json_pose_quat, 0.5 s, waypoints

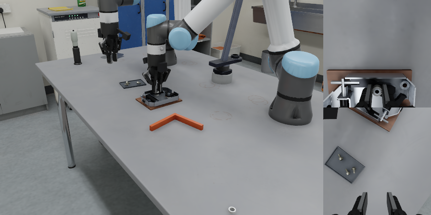R 498 -179 162, 0 -1 -100, 88 48 0, 32. L 374 -14 48, 0 0 -100, -100 1 0, 16. Camera 982 944 498, -50 -75 -44, -83 55 -1
{"right": {"position": [0.498, -0.179, 0.162], "rotation": [0.002, 0.509, 0.861, -0.003], "gripper": 0.032}, "left": {"position": [0.374, -0.014, 0.048], "rotation": [0.000, -0.705, 0.709, -0.001], "gripper": 0.016}}

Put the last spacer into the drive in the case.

{"left": {"position": [0.374, -0.014, 0.049], "gripper": 0.031}}
